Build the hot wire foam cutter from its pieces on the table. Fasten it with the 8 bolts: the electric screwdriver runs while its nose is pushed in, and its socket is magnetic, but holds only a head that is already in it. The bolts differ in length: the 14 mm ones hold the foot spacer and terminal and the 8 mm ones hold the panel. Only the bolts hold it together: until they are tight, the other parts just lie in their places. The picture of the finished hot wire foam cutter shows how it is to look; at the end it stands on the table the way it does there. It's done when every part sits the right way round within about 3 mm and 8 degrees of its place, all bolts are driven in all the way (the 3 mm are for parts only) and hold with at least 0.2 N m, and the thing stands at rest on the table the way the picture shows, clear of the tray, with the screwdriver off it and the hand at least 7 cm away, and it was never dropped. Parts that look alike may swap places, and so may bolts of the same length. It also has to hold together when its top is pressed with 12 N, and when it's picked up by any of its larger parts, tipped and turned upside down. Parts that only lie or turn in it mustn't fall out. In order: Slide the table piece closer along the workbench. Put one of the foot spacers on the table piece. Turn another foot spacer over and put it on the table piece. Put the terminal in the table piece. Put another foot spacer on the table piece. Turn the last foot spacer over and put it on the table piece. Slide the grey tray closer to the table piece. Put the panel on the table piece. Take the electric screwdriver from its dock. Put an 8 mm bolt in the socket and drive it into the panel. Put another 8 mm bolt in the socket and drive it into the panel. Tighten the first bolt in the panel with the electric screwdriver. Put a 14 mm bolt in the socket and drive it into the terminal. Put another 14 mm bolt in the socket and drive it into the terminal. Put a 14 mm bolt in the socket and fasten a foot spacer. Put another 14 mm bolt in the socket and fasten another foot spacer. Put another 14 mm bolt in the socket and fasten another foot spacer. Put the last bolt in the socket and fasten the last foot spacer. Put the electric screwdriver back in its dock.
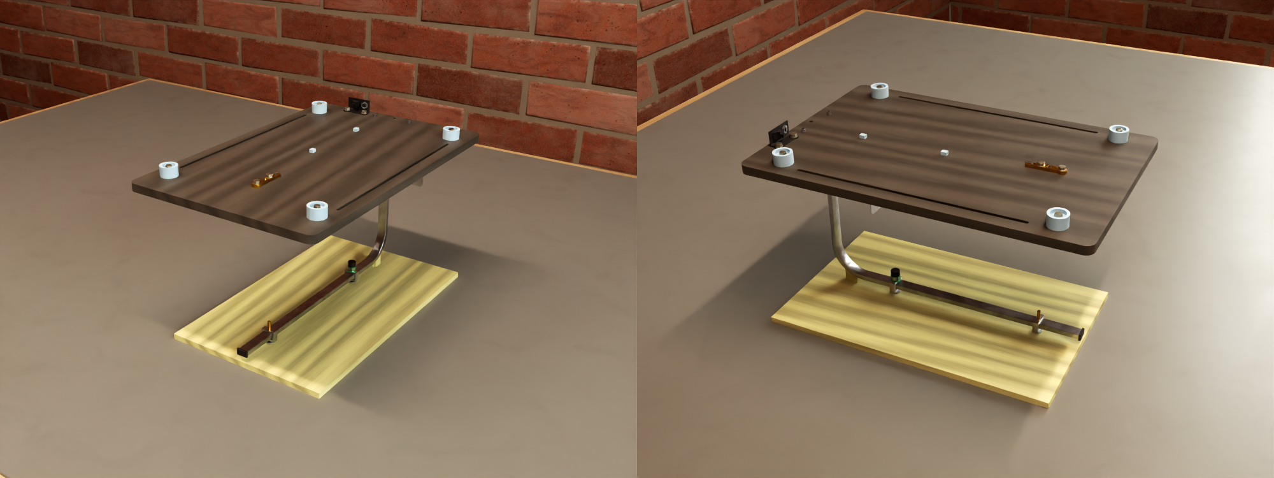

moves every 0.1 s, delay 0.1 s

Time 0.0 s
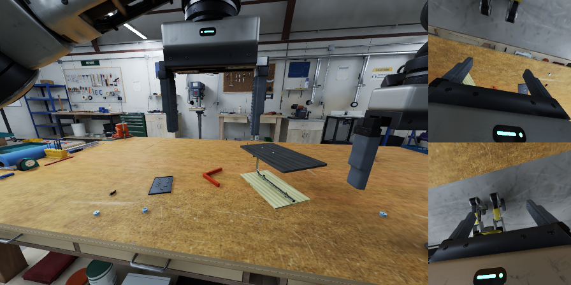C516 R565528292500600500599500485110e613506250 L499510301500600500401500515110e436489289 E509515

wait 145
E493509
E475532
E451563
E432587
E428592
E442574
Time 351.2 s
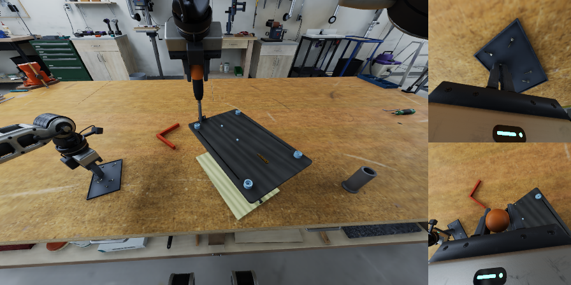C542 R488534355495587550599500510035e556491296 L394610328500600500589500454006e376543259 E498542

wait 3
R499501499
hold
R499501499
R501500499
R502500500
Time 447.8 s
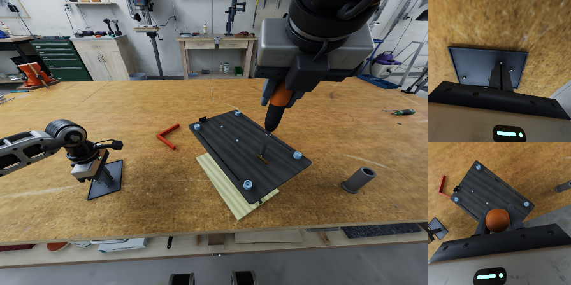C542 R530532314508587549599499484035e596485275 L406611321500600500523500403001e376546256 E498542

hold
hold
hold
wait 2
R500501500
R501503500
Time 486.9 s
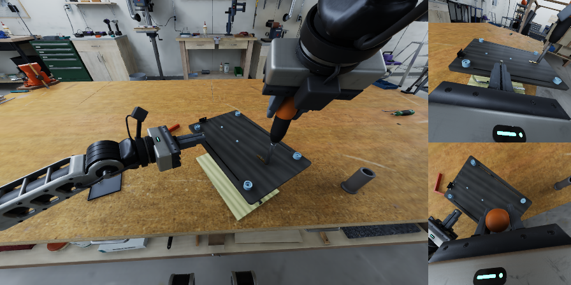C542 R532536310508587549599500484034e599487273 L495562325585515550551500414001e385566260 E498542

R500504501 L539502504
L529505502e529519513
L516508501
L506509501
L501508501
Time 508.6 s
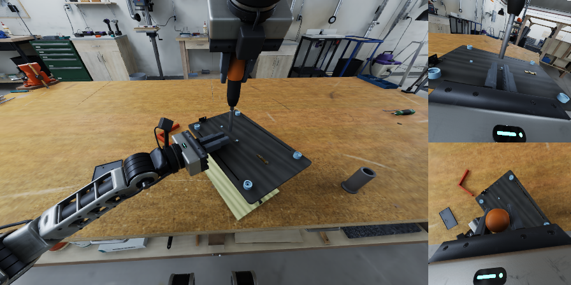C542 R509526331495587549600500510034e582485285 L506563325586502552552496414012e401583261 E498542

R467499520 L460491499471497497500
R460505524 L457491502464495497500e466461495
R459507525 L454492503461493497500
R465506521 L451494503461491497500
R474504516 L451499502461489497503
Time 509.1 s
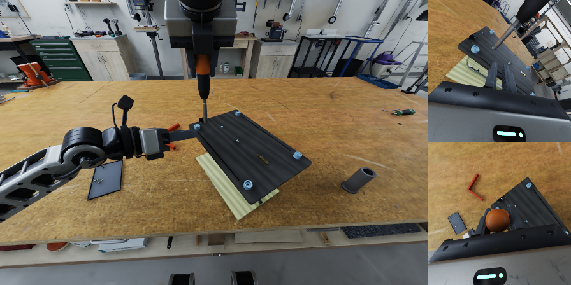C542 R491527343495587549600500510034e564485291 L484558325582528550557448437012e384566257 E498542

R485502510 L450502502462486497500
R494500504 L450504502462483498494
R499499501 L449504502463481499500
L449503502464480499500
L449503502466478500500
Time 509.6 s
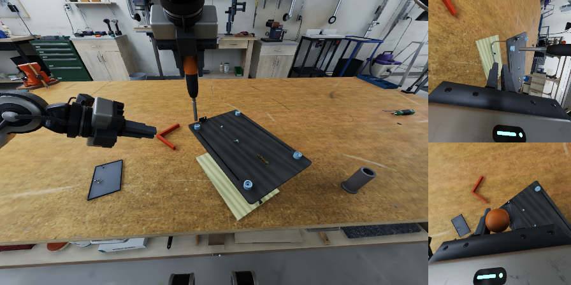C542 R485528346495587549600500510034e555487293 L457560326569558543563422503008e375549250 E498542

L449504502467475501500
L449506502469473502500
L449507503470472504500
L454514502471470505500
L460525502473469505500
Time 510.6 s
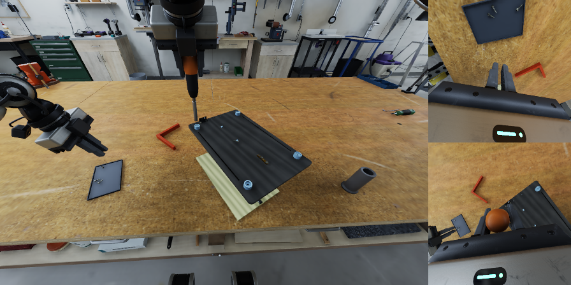C542 R485528346495587549600500510034e555487293 L413582327523596514493487599008e374544253 E498542

L475544499486464512500
L479537498490470511500
L485526499493478509500
L490514499496487506500
L496505500499494502500
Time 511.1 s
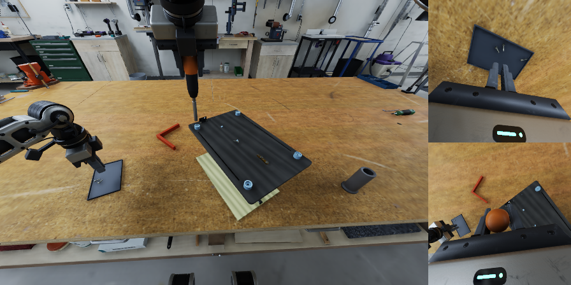C542 R485528346495587549600500510034e555487293 L402601326501600500444500583008e378550257 E498542

L499501500
hold
hold
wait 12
R500500500 L500501500500499500500
R499501500 L499506501500494500500
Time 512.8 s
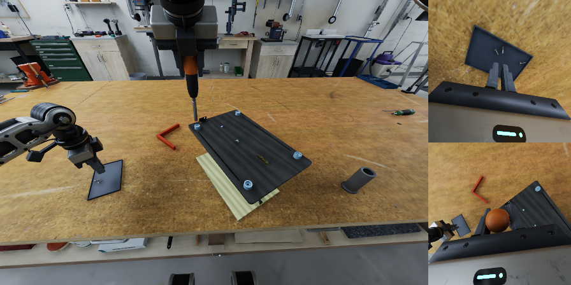C542 R485528346495587549600500510034e555487293 L401602326500600500441500581008e378550258 E498542

R499503501 L498511502500489500500
R500504501 L498514502500487500500
R500504500 L498514502500487500500
R500503499 L499513501500492500500
R500503500 L499510500500497500500
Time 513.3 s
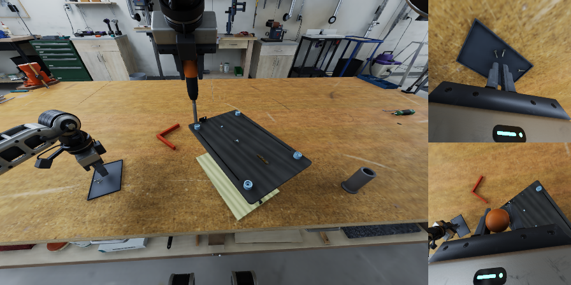C542 R485530347495587549600500510034e555488294 L400608327500600500427500568008e378552258 E498542

L499507500
L499504500
L498502498
L496501495
L495500493
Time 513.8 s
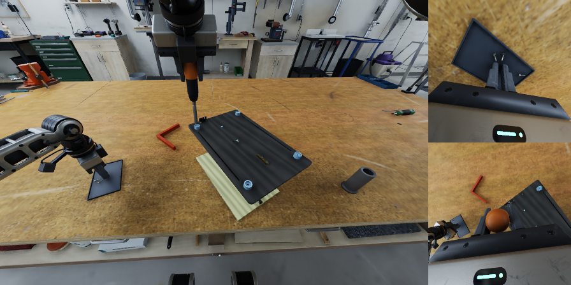C542 R485531347495587549600500510034e555488294 L399611327500600500426500567008e379553258 E498542

L494500493
R500499499 L494501494
L495501495
hold
hold
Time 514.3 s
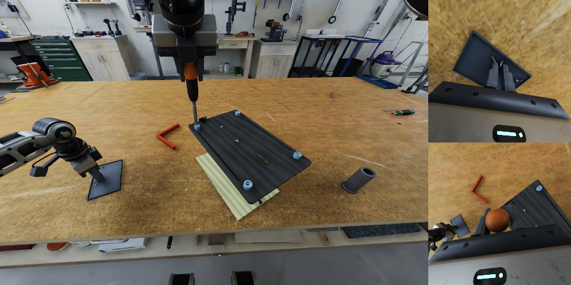C542 R485531347495587549600500510034e555488294 L397611324500600500426500567008e377552254 E498542

R500499500 L500501499499500500492
hold
L500501500500500500500
hold
hold
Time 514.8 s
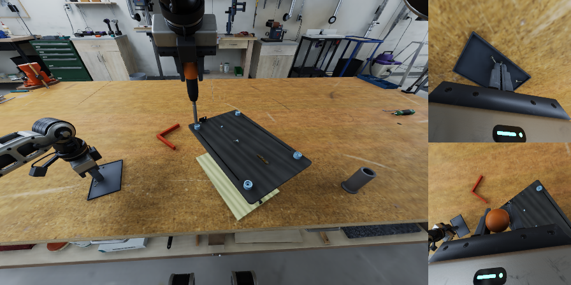C542 R485531347495587549600500510034e555488294 L397611324500600500426500567001e377552254 E498542

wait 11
R500500500
R500501500
hold
hold
hold
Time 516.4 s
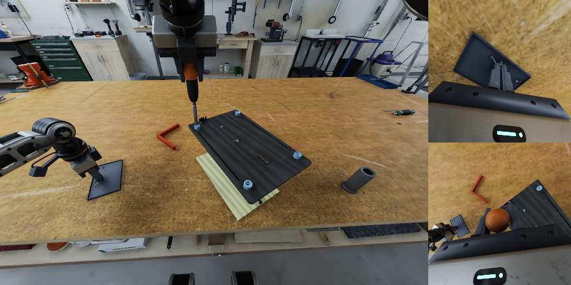C542 R485531347495587549600500510034e555488294 L397611324500600500426500567001e377552254 E498542

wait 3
R501499500
R502498500
R502496500
R501494500
hold
hold
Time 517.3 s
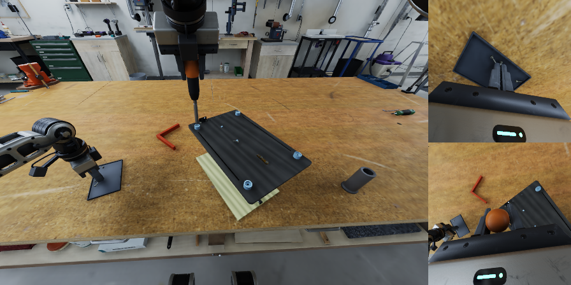C542 R486530347495587549600500510034e556488294 L397611324500600500426500567001e377552254 E498542

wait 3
R501499500
R502500500
R502501500
R501503500
hold
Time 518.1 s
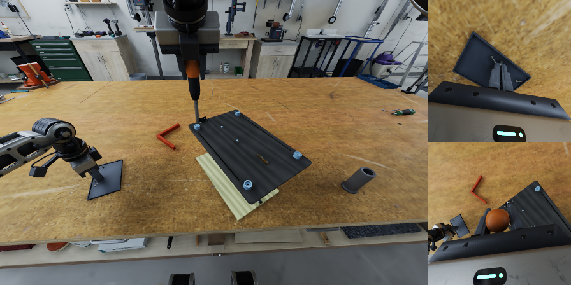C542 R487530347495587549600500510034e556488294 L397611324500600500426500567001e377552254 E498542

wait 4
R500500500
hold
R500501500
hold
hold
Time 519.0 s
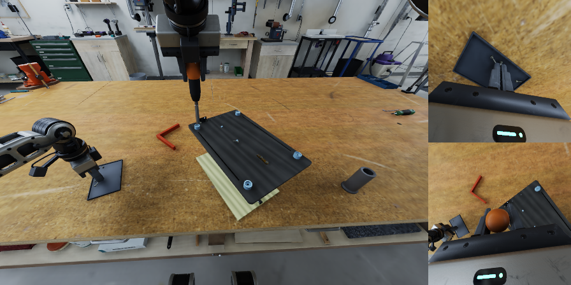C542 R487531347495587549600500510034e557489294 L397611324500600500426500567001e377552254 E498542

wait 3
R499499500
R498499499
R497498499
R498496499
R500495500
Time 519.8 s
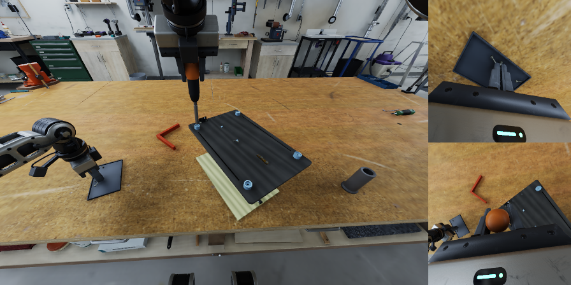C542 R486531347495587549600500510034e556489294 L397611324500600500426500567001e377552254 E498542

R500496500
hold
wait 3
R499500500
R497500500
R497501500
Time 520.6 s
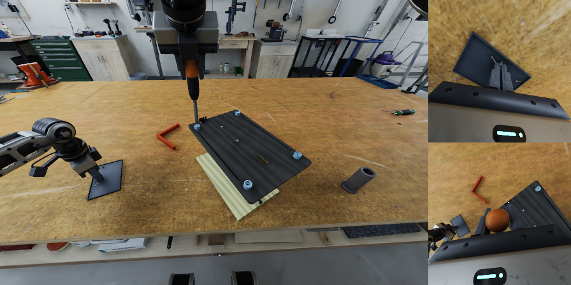C542 R486530347495587549600500510034e556488294 L397611324500600500426500567001e377552254 E498542

R499502499
R500502499
hold
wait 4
R500500500
R500501500
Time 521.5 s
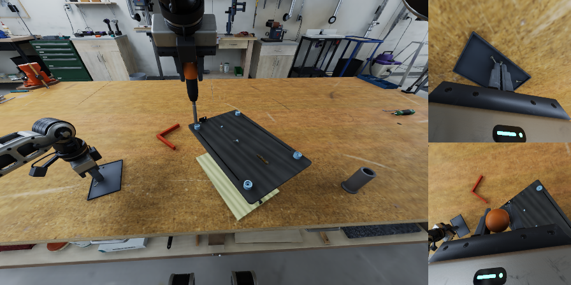C542 R485531347495587549600500510034e555488294 L397611324500600500426500567001e377552254 E498542

hold
hold
hold
hold
hold
R500500500
hold
hold
R500500500
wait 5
R500493500
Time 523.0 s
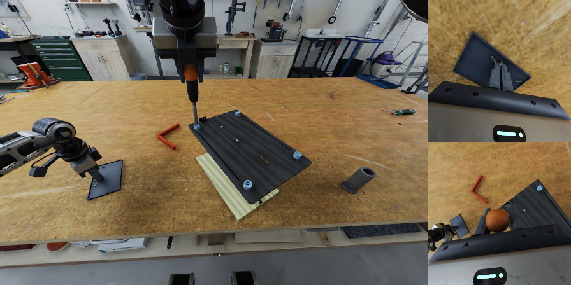C542 R485532347495587549600500510034e555489294 L397611324500600500426500567001e377552254 E498542

R500488500
R500489500
hold
hold
hold
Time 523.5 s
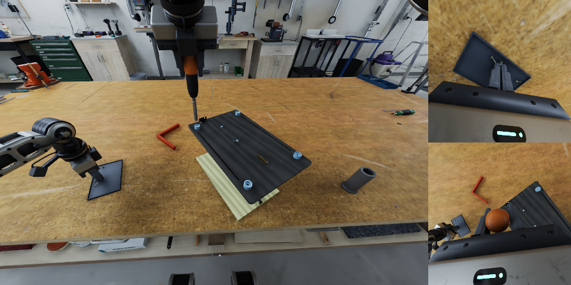C542 R485528347495587549600500510034e555488294 L397611324500600500426500567001e377552254 E498542

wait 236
R499497499 L500498500
R500493499499501501500 L500493500
R501491498498507504500e500495496 L502484500501502499500
R503490496496515510500 L505475501502506498500
R505492494493524515500 L510467501504514496500
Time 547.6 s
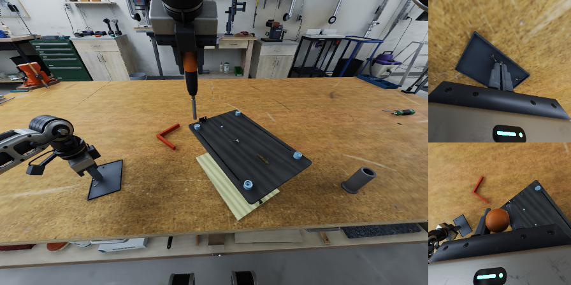C542 R486526347495588548600503506034e555487293 L397608323501600500427500568001e376551254 E498542

R507495493490531519500 L517462501506524493500
R508498492488535520500 L522458502509532491500
R508499491487537520500 L524456502512535490500
R507499491486538519500e509498497 L525454502514536490500
R507499491486539517500 L526454501515536491500e496488495
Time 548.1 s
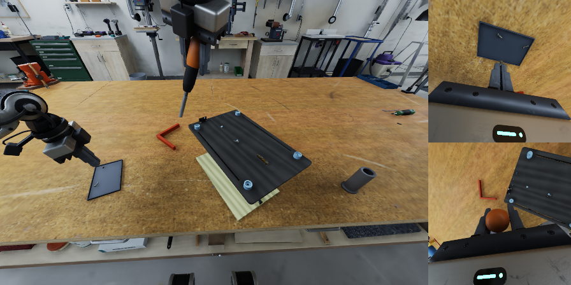C542 R489524343489593536581530449034e559487293 L406587324516598511464496593001e374545251 E498542

R507498492485539516500 L526454502517535493500
R508498492485539515500 L526455502520535494500
R508498492484540513500 L531463501521534495500
R507498491483540512500 L538473501523533496500
R507498491483540511500e509496497 L545483501524532497500
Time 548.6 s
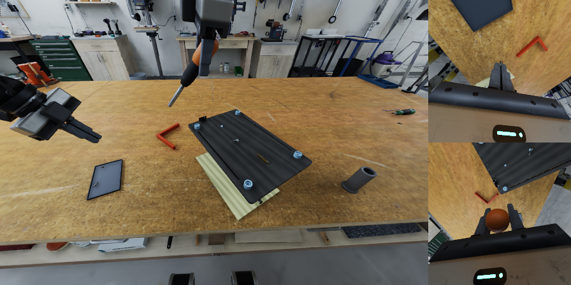C542 R493523338482596520516523404034e563486291 L420563325539589524525465590001e373540250 E498542

R508498491483540509500 L549492501525531497500
R508498491482540508500 L552497501527529498500
R507498492481540507500 L552498502529528499500
R508498492481540505500 L553497502530527500500
R508497491480540503500e505495495 L552497501531525501500
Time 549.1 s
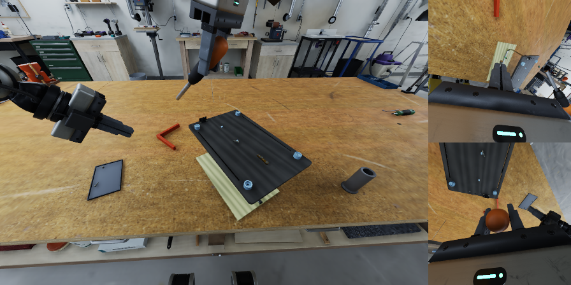C542 R497523334475597504445489417034e568485290 L447559326559573536561431539001e374545252 E498542

R508497491480540502500 L552497500533523502500
R507497491479539501500 L552496500534522502500
R507498492479539500500 L552497500535520503500
R507497493478539498500 L552499500535518503500
R508497492478539496500 L551501500536516504500
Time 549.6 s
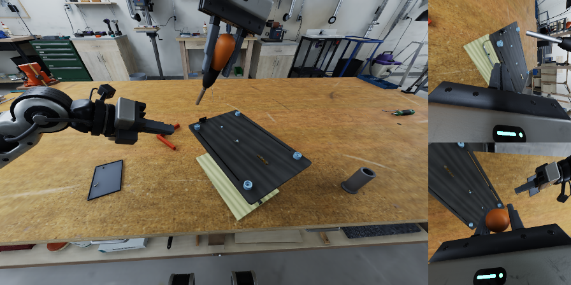C542 R501523329469594488407467484034e570484288 L475557326574550545566433467001e381556260 E498542

R508497491478538495500e502495494 L550504500537514504500
R508497491477537494500 L548508500537512505500
R508497492477536493500 L545511499536510505500
R507497494481530493500 L538510499531507504500
R505498495486522494500 L528508498523505503500
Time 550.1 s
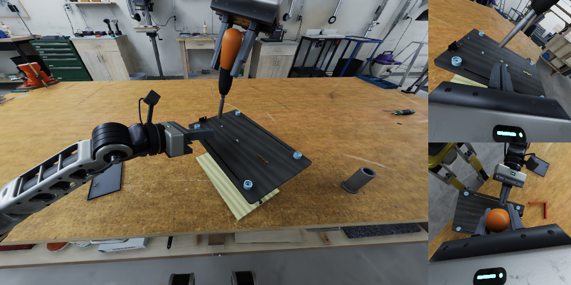C542 R505521325464589472420486559034e572482286 L501560326583524550555479419001e394571268 E498542

R502498497492513496500 L516505499514503502500
L506503500
R500499499499501500500
hold
hold
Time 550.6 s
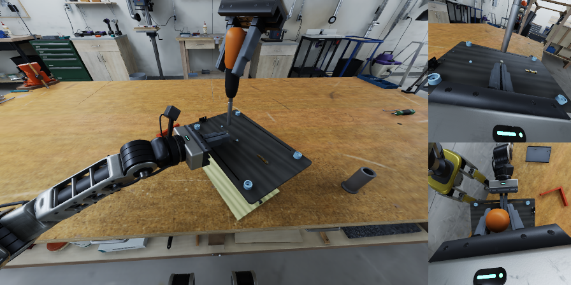C542 R506520323463587468435500576034e572481285 L509562325585515550551500414001e400577269 E498542

L500500500
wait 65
R500500500
R499504499
R498508499
R498509499
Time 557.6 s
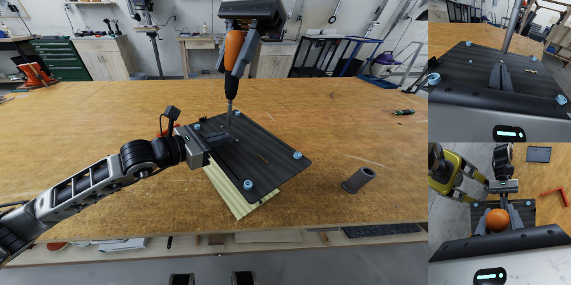C542 R506522323462587468435500576034e572481286 L509562325585515550551499414001e400577269 E498542

R499508500
R500507500e500499499
R500506500
R500503501
L500498500501500500500
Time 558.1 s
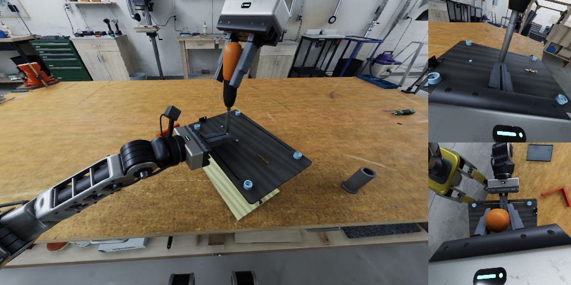C542 R505526323462587467435500576034e573482286 L509562325585516550551499414001e400577269 E498542

R499501500
R498501498
R499501497 L500498499
R501501497
R503501499
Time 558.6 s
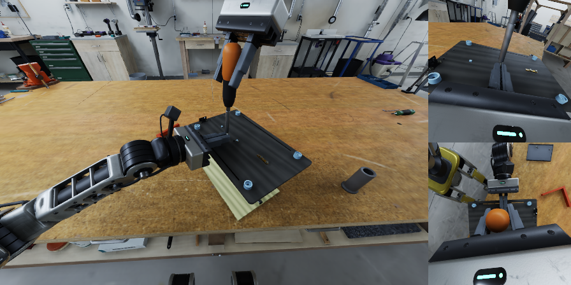C542 R505526323463587468435500576034e573481286 L509562325585516550551500414001e400577269 E498542

R503501501
R501501503
R499502503
R498504501
R499506498
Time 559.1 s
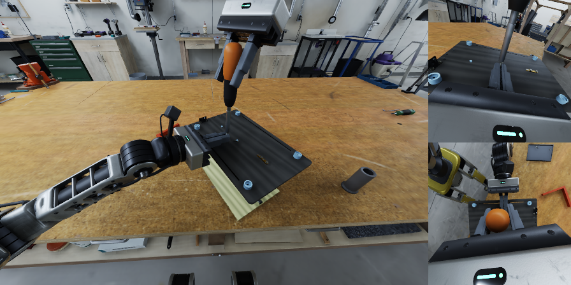C542 R505526323462587467435501576034e573482286 L509562325585516551551500414001e400577269 E498542

R500507498
R500507499 L500497500501500498500
R500507500 L501497500502500496500
L501497500503500495500
R500504500 L501497500504500494500
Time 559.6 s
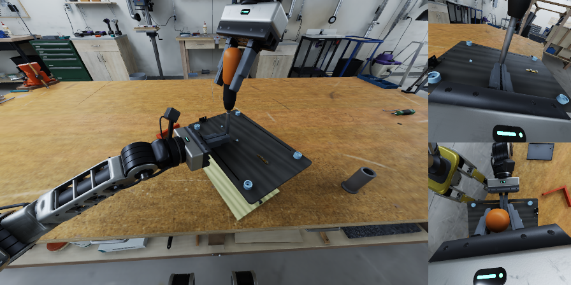C542 R505528323463587467435500576034e573482286 L509563325585513551551500414001e400577268 E498542

L501497500505500493500
L501498500505500493500
R500502500 L500498500504500494500
R500500500 L500498499502500496500
R500498500 L500498499
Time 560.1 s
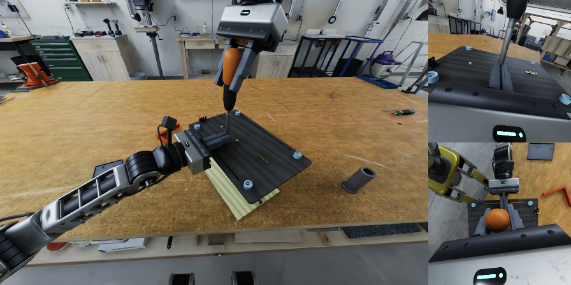C542 R505528323463587467435500576034e573482286 L509562326586501551551500414002e401581264 E498542

R500498500
hold
hold
hold
hold
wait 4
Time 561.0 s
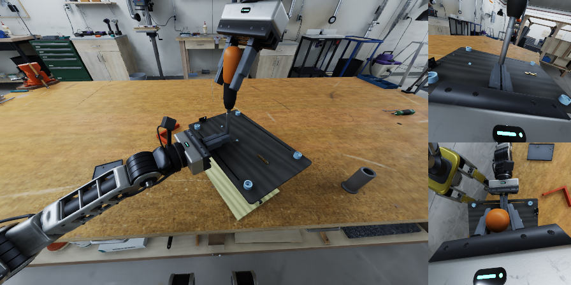C542 R505527323463587467435501576034e573482286 L509562325586501551551500414001e401582264 E498542

hold
hold
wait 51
L500500500500500500514
L500500500500500500511
hold
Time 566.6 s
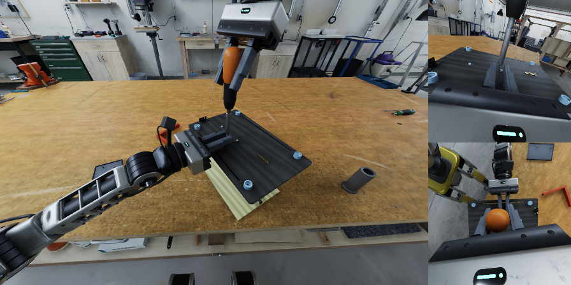C542 R505527323463587467435500576034e573482286 L509562325586500551551500414014e401582264 E498542

hold
R500496500 L497500499
R500492500 L493500496
R496489502500501500500 L486499493502500502500
R490489507500503500500 L477497492504500506500
R481494515500506500500 L468494494506501513500
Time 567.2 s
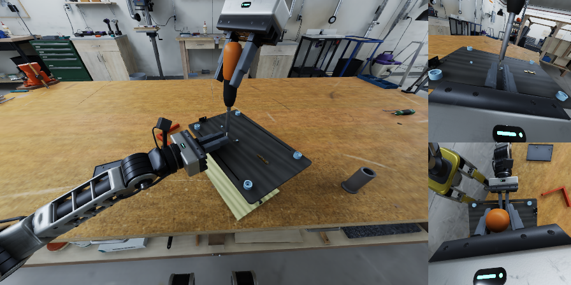C542 R505525323462587468435500576034e572482286 L506562324586501551551501414012e398580262 E498542

R471501524500509500500 L461491497510503520500
R465507528500512500500 L457491500512504525500e458426496
R464509527500512500500 L456492502512504527500
R469508524501511500500 L457494502512505526500
R477506519501508500500 L457498502512507525500
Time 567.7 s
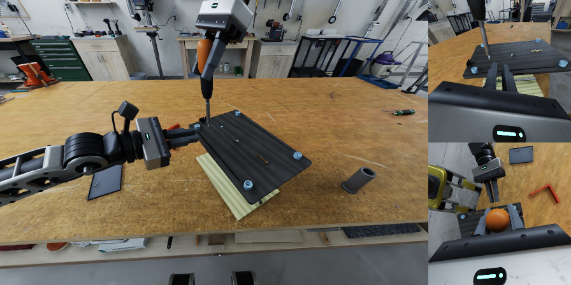C542 R490526335458587474449501586034e557486292 L486558323584524549541534415012e378550259 E498542

R484504513500505501500 L457501502511509525503
R492502507500503501500 L454503501511511526500
L451504500511513527496
L449504499511516527500
L448503500511517527500
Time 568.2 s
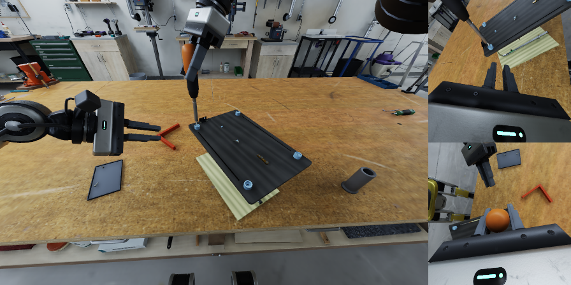C542 R483528341455587478456500590034e549490295 L461559324574551544503562422010e372536247 E498542

R500499500 L447504501510519527500
L447504501508520527500
L448505500507521526500
L450509500506522526500
L456518500505523525500
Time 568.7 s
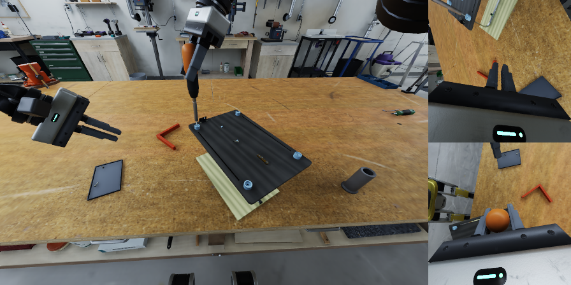C542 R483528341455587478456500590034e549490295 L433560323556576532448563442008e371533243 E498542

L464529500503524524500
L469539500501525523500
L473545500501525522500
L474547499499526521500
L474546498497527520500
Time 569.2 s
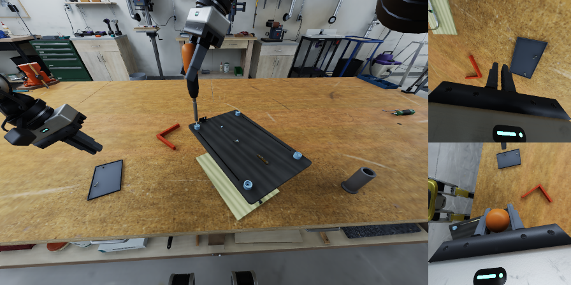C542 R483528341455587478456500590034e549490295 L414576323531594517408534479008e372536247 E498542

L475545499496527518500
L476543499495525517500
L481534499496520513500e504505512
Re498499499 L487523499497515509500e503496509
L493511500498508505500
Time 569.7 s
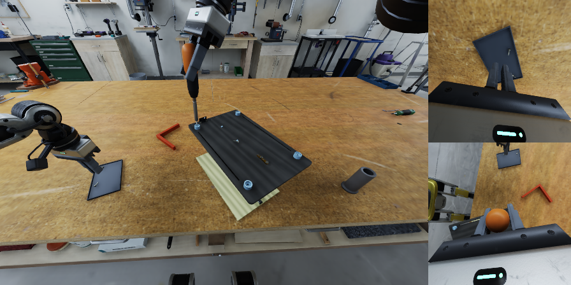C542 R483528341455587478456500590034e549490295 L401599322505600502403504522008e374540254 E498542

hold
hold
hold
hold
hold
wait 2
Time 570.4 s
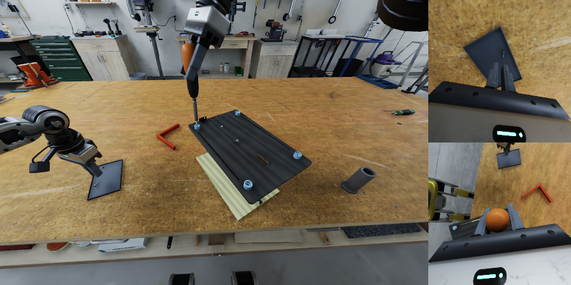C542 R483528341455587478456500590034e549489294 L399602322500600500404500529008e374539255 E498542

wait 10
L499501500500499500503
R501501500 L498504498500493500503
R502502499 L496508496500486500503
R502503499 L495512494500482500497
R501503500 L494514494500482500500
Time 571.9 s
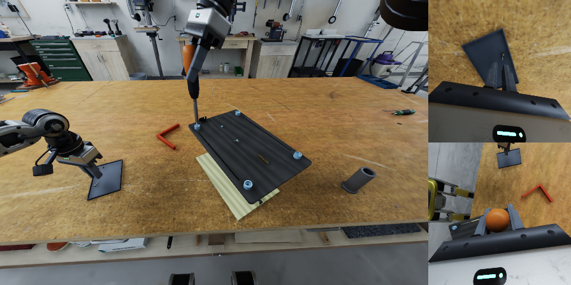C542 R483529341455587478456500590034e549489294 L398604321500600500401500516008e374539254 E498542

R500504500 L496514496500488500500
R500504500 L499511499501494500500
L501508500
L500506500500500500493
R500501500500500499500 L500504500
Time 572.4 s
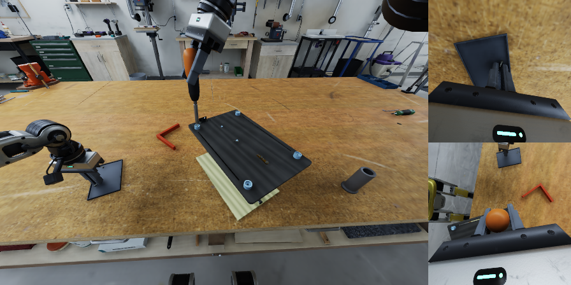C542 R483530341455587478456500590034e550489295 L397610320500600500400500500002e374541253 E498542

hold
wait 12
R500501501
R499500502
R498500503
R498500503
